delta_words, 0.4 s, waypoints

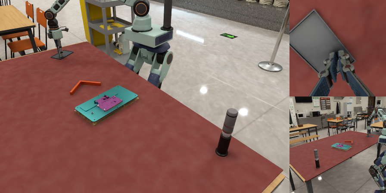R -625 645 1521, 3 100 -2, 68 -3 -73, 6. Base. Camera 671, 0 56 83, 100 1 0

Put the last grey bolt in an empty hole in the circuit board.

R up 2 tipaway 0 open 15
